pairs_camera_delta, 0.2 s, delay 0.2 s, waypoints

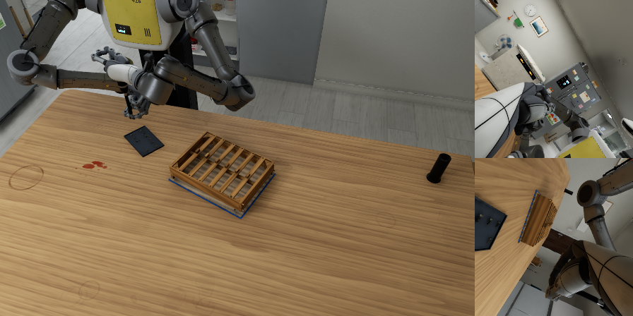R -369 -142 1346, -21 85 -49, 97 13 -19, 0, tips 19 45 122, 20 56 123, 7 48 68, -11 46 60. L -383 -349 1225, -21 -77 61, 98 -16 13, 0, tips 25 -82 121, 26 -86 104, 5 -36 67, -13 -35 64. Base. Camera 1816, -1 -68 -73

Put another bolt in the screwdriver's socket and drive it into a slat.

R: position x=+1 y=-5 z=-5 rotation rx=+0.1 ry=+1.8 rz=+2.2 thumb thumb_x=+1 thumb_y=+6 thumb_z=-3 index index_x=+1 index_y=-5 index_z=-2 middle middle_x=+0 middle_y=+0 middle_z=+0 ring ring_x=+0 ring_y=-1 ring_z=+1 | L: position x=+0 y=+0 z=-2 rotation rx=-0.1 ry=-0.4 rz=-0.2 thumb thumb_x=+3 thumb_y=-13 thumb_z=-11 index index_x=-1 index_y=+6 index_z=+0 middle middle_x=+0 middle_y=-5 middle_z=-5 ring ring_x=+0 ring_y=-3 ring_z=-3 | base forward=+0 left=+0 turn_left=+0.0
